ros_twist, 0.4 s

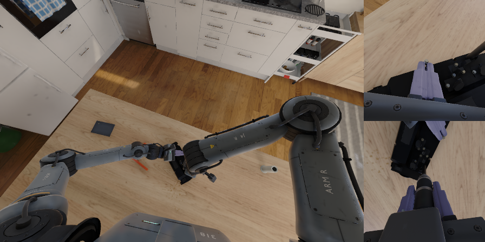R 243 -39 187, -1 -1 -100, 97 -25 -1, 30. L 315 29 56, 18 -75 -64, -97 -23 0, 2. Base. Head 10 68. Camera 216 10 860, 37 7 -93, 18 -98 0

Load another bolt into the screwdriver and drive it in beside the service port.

right_twist: {linear: {x: 0.000, y: 0.000, z: -0.005}, angular: {x: 0.00, y: 0.00, z: 0.00}}
right_gripper: {position: 0.001}
left_twist: {linear: {x: 0.000, y: 0.000, z: 0.000}, angular: {x: 0.00, y: 0.00, z: 0.00}}
left_gripper: {position: 0.003}
cmd_vel: {linear: {x: 0.000, y: 0.000}, angular: {z: 0.000}}
head: {pan: 0.00, tilt: 0.00}
